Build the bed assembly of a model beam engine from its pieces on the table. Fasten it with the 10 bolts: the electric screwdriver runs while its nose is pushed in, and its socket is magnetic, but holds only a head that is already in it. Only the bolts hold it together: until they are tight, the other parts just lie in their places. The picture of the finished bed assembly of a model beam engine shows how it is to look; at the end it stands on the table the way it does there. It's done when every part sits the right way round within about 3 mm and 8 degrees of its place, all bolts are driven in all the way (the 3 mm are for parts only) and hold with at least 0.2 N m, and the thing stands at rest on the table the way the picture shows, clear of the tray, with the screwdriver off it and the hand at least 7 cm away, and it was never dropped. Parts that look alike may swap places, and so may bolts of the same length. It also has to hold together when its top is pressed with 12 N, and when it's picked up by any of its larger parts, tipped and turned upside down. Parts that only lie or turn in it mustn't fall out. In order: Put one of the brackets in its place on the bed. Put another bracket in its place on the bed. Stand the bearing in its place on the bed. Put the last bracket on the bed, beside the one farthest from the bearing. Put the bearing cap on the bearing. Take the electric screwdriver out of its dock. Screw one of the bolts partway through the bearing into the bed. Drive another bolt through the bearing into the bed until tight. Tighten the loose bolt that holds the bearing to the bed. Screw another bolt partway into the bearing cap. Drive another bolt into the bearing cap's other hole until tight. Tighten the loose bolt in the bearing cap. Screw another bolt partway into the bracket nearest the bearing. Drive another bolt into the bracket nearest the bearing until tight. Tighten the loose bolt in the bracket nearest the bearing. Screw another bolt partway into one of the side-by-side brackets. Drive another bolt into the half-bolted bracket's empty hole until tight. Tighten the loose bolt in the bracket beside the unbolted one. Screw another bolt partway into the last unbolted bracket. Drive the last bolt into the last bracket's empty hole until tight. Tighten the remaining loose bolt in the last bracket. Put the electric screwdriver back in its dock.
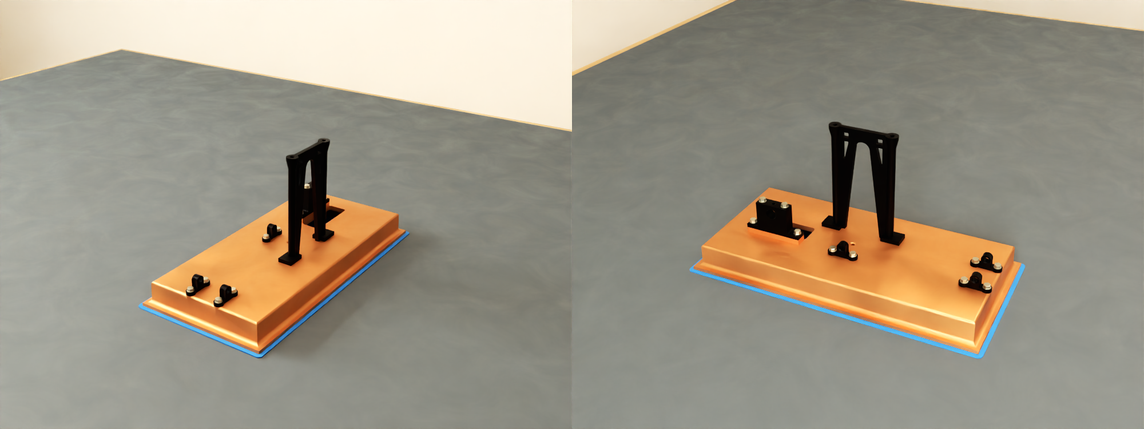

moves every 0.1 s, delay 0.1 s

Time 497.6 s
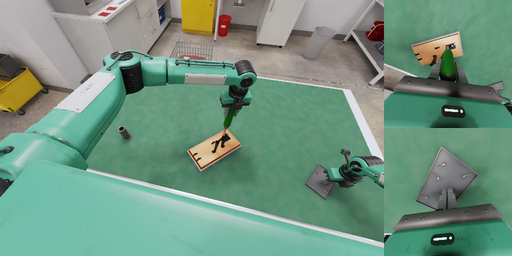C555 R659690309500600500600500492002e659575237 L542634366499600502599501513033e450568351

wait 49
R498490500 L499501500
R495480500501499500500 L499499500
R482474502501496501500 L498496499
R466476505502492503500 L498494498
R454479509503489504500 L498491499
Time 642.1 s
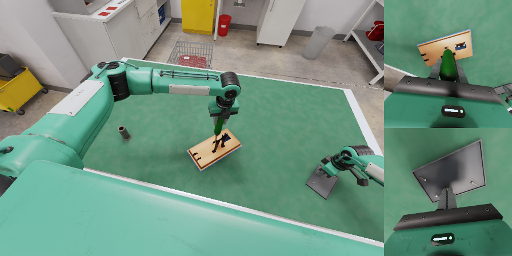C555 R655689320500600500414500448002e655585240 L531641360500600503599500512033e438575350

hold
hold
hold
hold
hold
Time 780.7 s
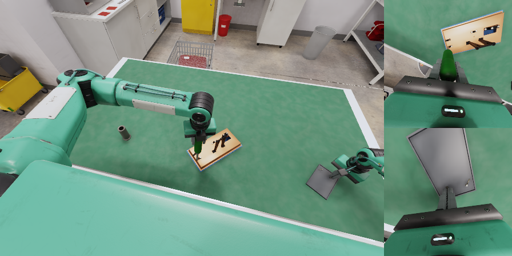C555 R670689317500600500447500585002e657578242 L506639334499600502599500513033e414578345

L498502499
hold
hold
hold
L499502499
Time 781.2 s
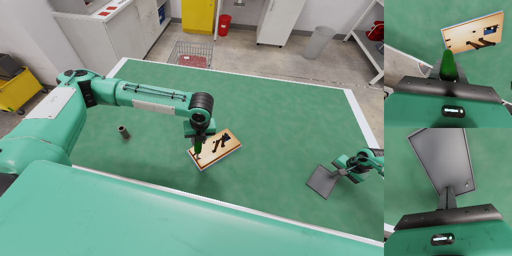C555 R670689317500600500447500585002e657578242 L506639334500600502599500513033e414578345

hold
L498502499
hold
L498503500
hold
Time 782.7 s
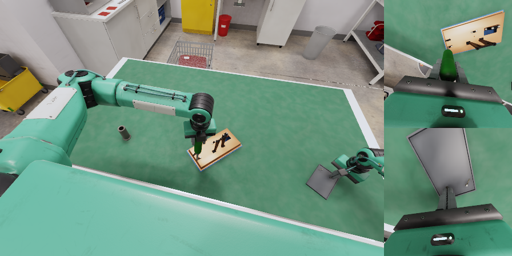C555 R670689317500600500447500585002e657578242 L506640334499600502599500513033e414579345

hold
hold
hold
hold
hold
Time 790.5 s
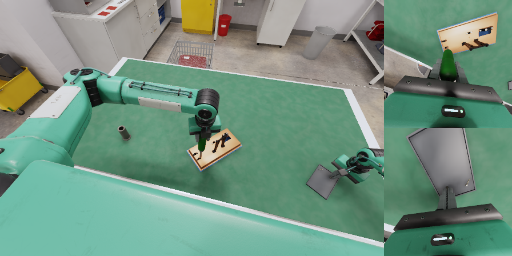C555 R670689316500600500447500585002e657578242 L510638337499600503599500513033e418578346

L499500499
L498501498
L498502498
L498503498
L499503498
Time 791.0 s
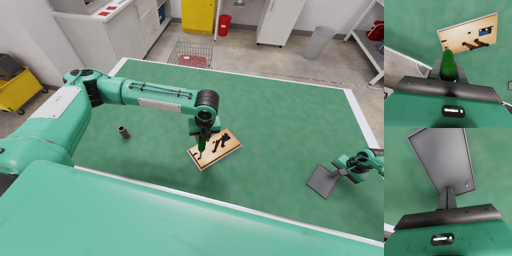C555 R670689316500600500447500585002e657578242 L510639336500600503599500513033e418579346

hold
L499501499
L499501500
hold
L498501500
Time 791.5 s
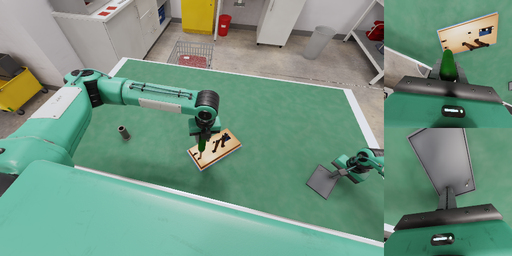C555 R670689316500600500447500585002e657578242 L510639337499600503599500513033e418579346

hold
hold
hold
L499502499
hold
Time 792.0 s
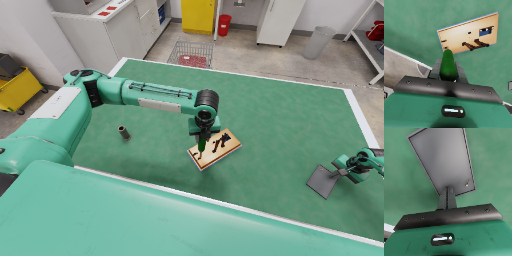C555 R670689316500600500447500585002e657578242 L510639337499600503599500513033e418579346

hold
L499502500
hold
L499502500
hold
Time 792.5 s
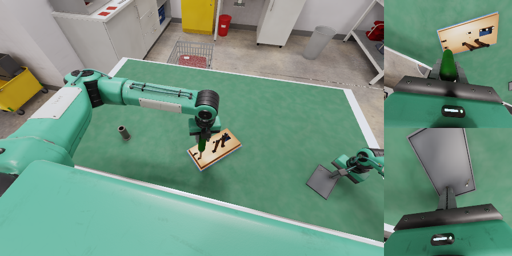C555 R670689316500600500447500585002e657578242 L510639337499600502599501513033e418579346

hold
L498502499
hold
L498503499
hold
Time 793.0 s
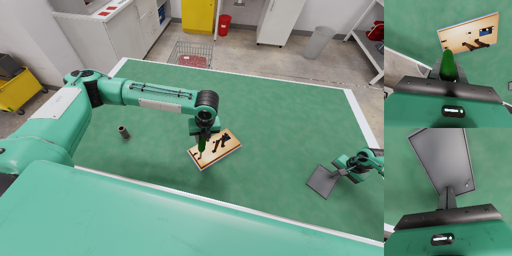C555 R670689317500600500447500585002e657578242 L510640337499600503599500513033e418579346

L499503499
hold
hold
L499503499
hold
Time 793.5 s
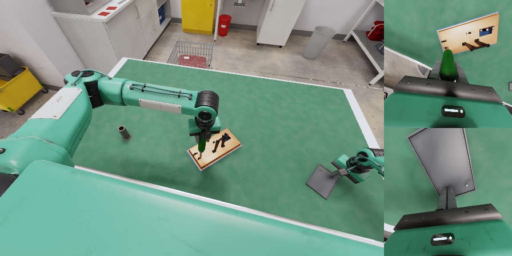C555 R670689317500600500447500585002e657578242 L510640337499600503599500513033e418579346

hold
hold
hold
L499503498
hold
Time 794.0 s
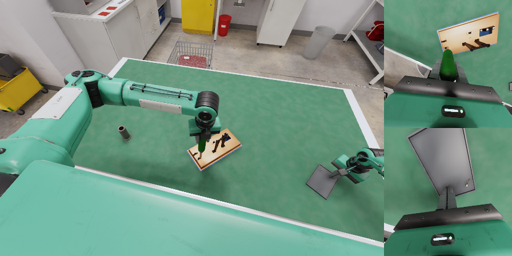C555 R670689317500600500447500585002e657578242 L510640337499600503599500513033e418580346

hold
L498503499
hold
hold
hold
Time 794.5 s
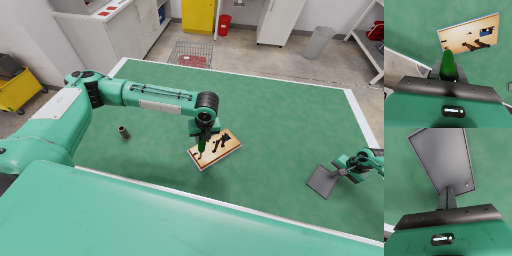C555 R670689317500600500447500585002e657578242 L510640337499600503599500513033e418580346

hold
hold
hold
hold
hold
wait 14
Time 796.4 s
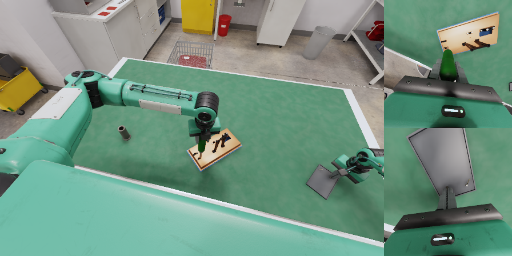C555 R670689317500600500447500585002e657578242 L510640337499600503599500513033e418580346

hold
hold
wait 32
R499498500
R498490500 L498501499
R496479501 L499499499
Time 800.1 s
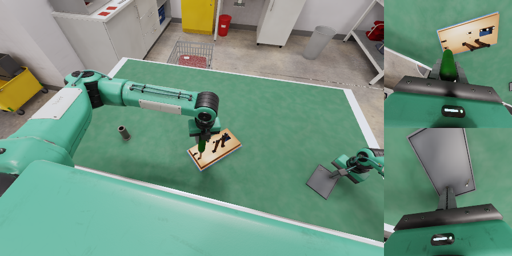C555 R670689317500600500447500585002e657577242 L510640337499600503599500513033e418580346

R483473502501502501500 L499497498e501496501
R466475503501505503500 L499495498
R453481503501507504500 L499493499
R448487504502508505500 L500489500
R447491505502509505500 L500485499
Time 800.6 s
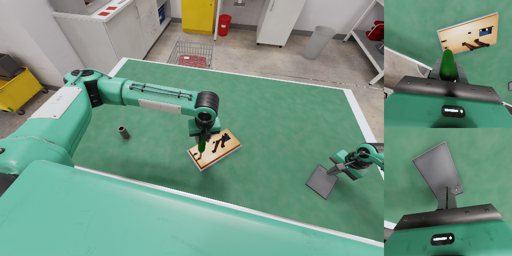C555 R655678318496600502454497589002e659573237 L510639336499600503599500513033e418578346

R447492506502510506500 L500484499500500499500
R448491506502511507500 L499483501
R448489506502512508500 L499483502498501498500
R447487505502512508500 L499482505495504495500
R446486505502513509500 L499480509492507491500
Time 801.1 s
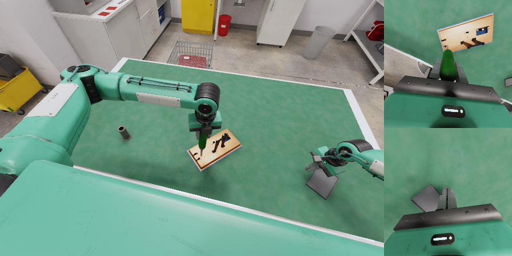C555 R631674321487599506471490595002e659574238 L511632337501600502599499512033e418576347

R446487504501513510500e499503508 L498480512490508488500
R446488503501513510500 L497481512490509486500e475499493
R447489503501513510500 L496485511492509485500
R447490503500514511500 L495487511493508484500
R447491502500514511500 L495492509494507483500
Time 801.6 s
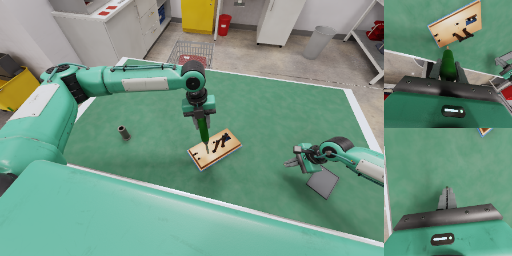C555 R604668323473595513496485599002e658575241 L510623343521597484598479499033e406574343

R450489503500513511500 L495494507496507483500
R449489503499512511500 L496496504498506483500
R446490504498512512500 L497496503498506483500
R447490507498512511500 L497496500499505483500
R449489508498511511500 L498495499501503484500
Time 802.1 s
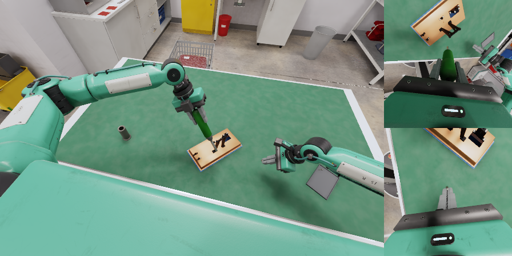C555 R577663325458589519522489597002e655581246 L509620346546585474586450490033e394581336

R449488506499510510500e489515521 L500495496502502486500
R449488504499509509500 L502495496501502489500
R453487505498507508500 L503496497501502492500
R458485507498505507500 L504496497501501493500
R469485507499503504500 L503496498
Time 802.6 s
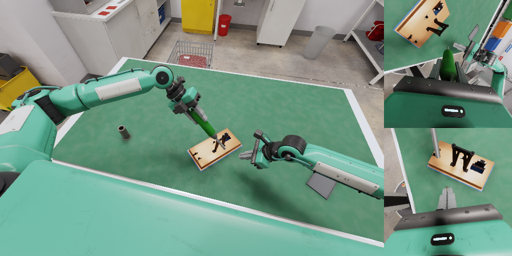C555 R549656329447581524540499592002e648591259 L510618346563573473572432485033e387586329

R480486505 L501497498500500498500
R491490503
hold
hold
hold
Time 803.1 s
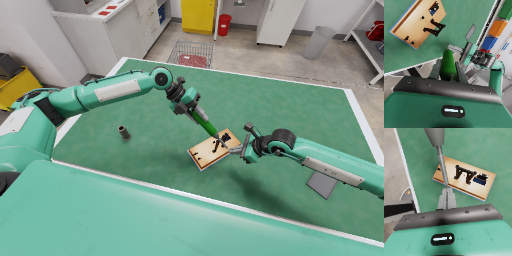C555 R542652331445580525542500591002e646592262 L510618345565571473570430484033e387586329

L499499499500500499500
R499499499
hold
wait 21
R499499500
R498499501
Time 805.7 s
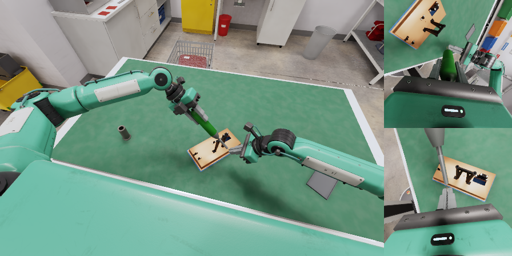C555 R541652331445580525542500591002e645593262 L510618345565571473570430484033e387586329

R497498501
R497497500
R498497500
R499497500
R499497499
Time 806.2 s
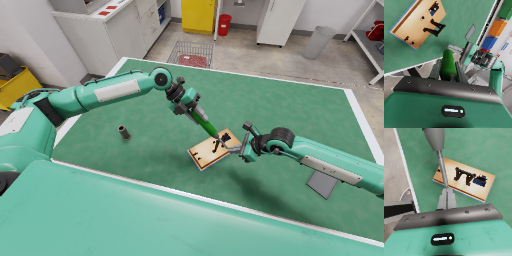C555 R541651332445580525542500591002e645593263 L510618345565571473570430484033e387586329

R499497499
hold
hold
R498499499
R498499500
R498499500
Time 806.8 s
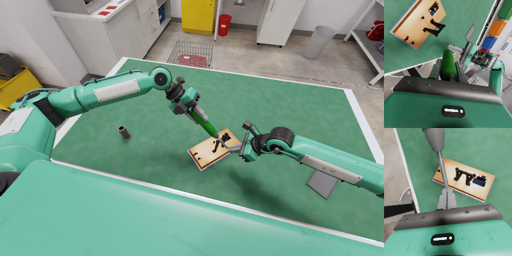C555 R540650332445580525542500591002e645593264 L510618345565571473569430484033e387586329

R498499500
R497499500
hold
hold
R498497500
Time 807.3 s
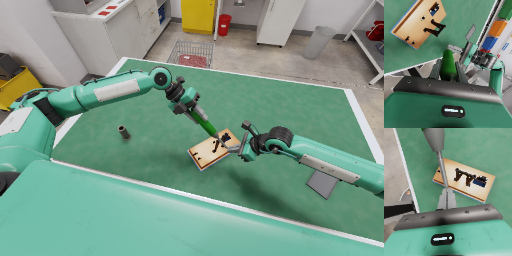C555 R540651332446580525542500591002e644593264 L510618345565571473570430484033e387586329

R497496500
R496495500
R496494500
R496494500
R497495500501500501500 L502500497
hold
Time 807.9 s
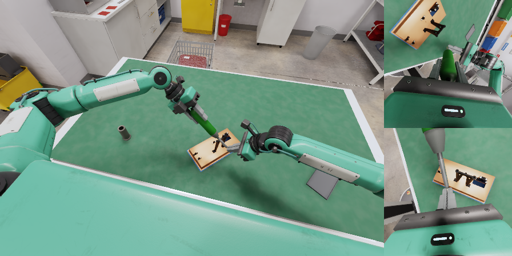C555 R539650332446580525542500591002e644593265 L510617346566571473569430484033e386586328

hold
R499497500
R499498500
R499499499
R500500498
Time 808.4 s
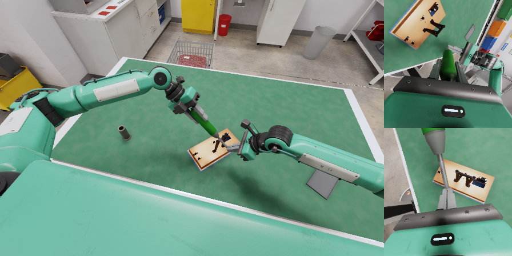C555 R539650332446580525542500591001e644593265 L510617346566571474569430484033e386586328

R501500498
hold
hold
R500499499
hold
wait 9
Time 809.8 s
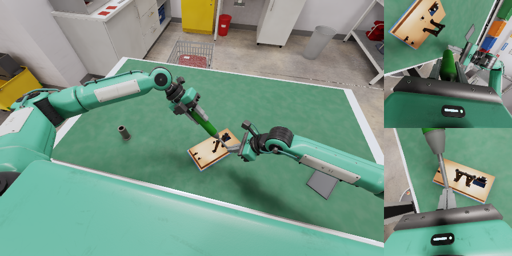C555 R540650332445580525542500591001e644593264 L510618345566571474569430484033e387586329

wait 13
L499498499499501500500
Le502497502
hold
hold
hold
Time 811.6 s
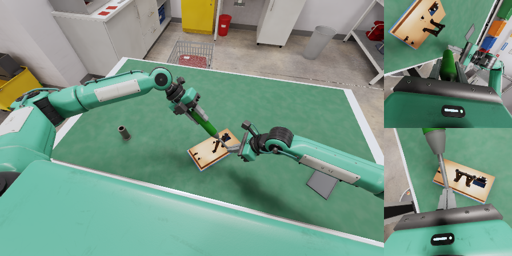C555 R540651332445580525542500591001e644593264 L510618345566570473569430485033e387586329

hold
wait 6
R500500499500500500514
hold
hold
hold
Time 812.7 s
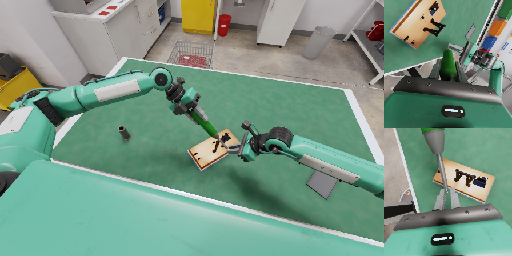C555 R540651332445580525542500591015e644593264 L510618345565571472570430484033e387586329

R500498499
R507493496 L494494502500500501500
R516487492500501500500 L487489506500500504500
R531489490497507500500 L487491509501500513500
R543496489492514499503e518481474 L492497508503499523500
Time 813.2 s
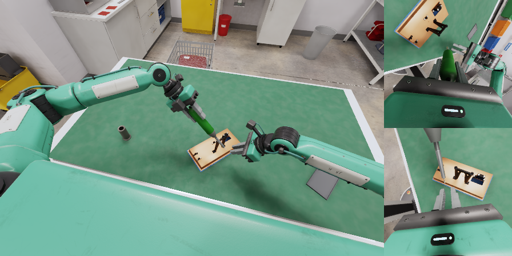C555 R546647330446580526545502589015e649590259 L506616348559576472575436484033e387582330

R551505492488520499500 L500503504505497529500
R551510495487523500495 L505505498507495529500
R549512498486526500500 L506509491511493528500
R547511499485528499500 L504513487514491526500
R544511499486528499500 L500522485515490521500
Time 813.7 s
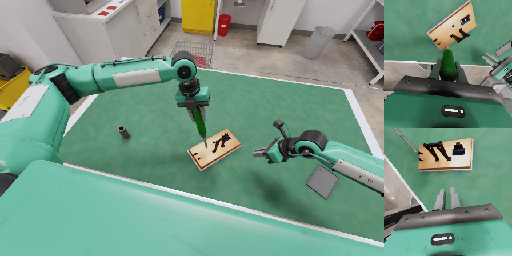C555 R569652328457586526574518565013e654584247 L507620347519597487597479486033e402573342

R541511498487528499500 L497527485513492516500e527500509
R540511498487529499500 L496527490508495509500
R538511499487529499503e503494495 L498520496
R537510497488529499500 L498511499
R537508496489529499494
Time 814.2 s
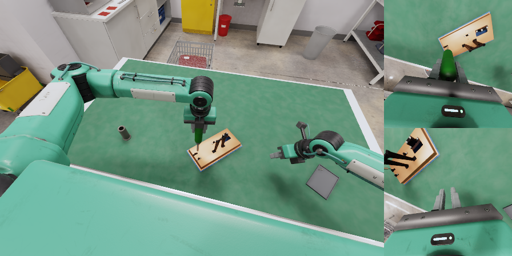C555 R593658328472593523596527508016e657580240 L507633343500600503600500495033e413574346

R538508495489530499500
R538509495490530499500
R538510496490530498500
R537510496490530498500
R537510497491530499500
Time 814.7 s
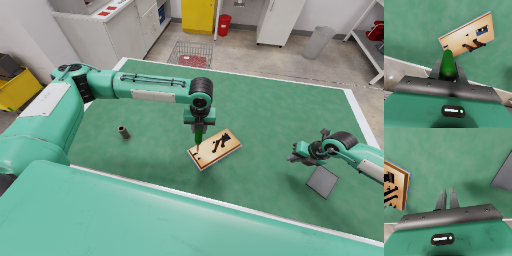C555 R613664326485597517586522453009e658578237 L506633343500600503600500495033e413574346

R538510496492530499500
R538509496492530498500
R540508497492530497503
R543509497493531497503e499500506
R546510497493530498496
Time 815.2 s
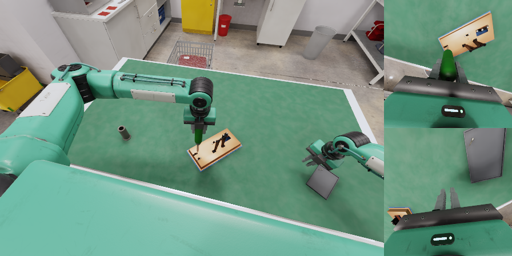C555 R634669325494599508548510413012e658579237 L507633343500600503600500495033e413574346

R548513497494530498500
R545515496495527497500
R538519496496521497500
R530522497497515498500
R518523498498509499500
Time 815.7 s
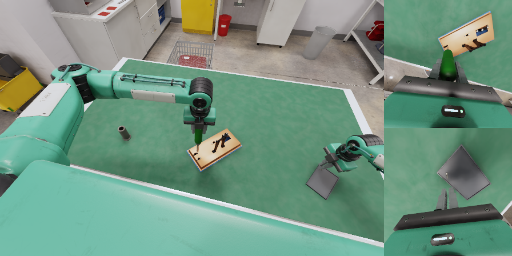C555 R656679324499600500507500400006e656582240 L506633343500600503600500495033e413574346

R506519499
R500511499
R498503499
hold
hold
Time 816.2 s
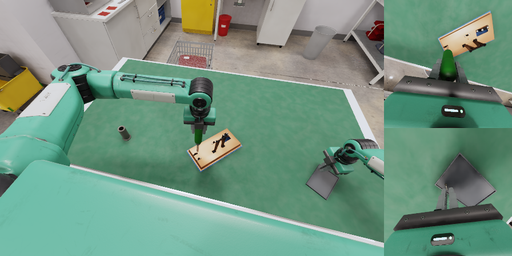C555 R658685324500600500504500400006e655585242 L506633343500600503600500495033e413574346

hold
hold
hold
hold
hold
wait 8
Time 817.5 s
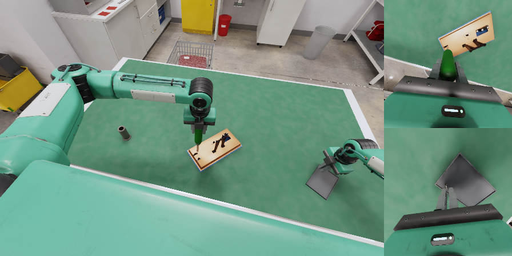C555 R658685324500600500504500400006e655585242 L506633343500600503600500495033e413574346

hold
hold
hold
hold
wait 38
R501499500
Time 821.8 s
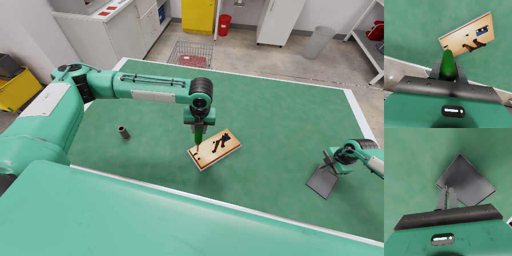C555 R658685324500600500504500400006e655585242 L506633343500600503600500495033e413574346

R502499500
R503499501
R503499501
R503500500501500499500
R502500499501500499503
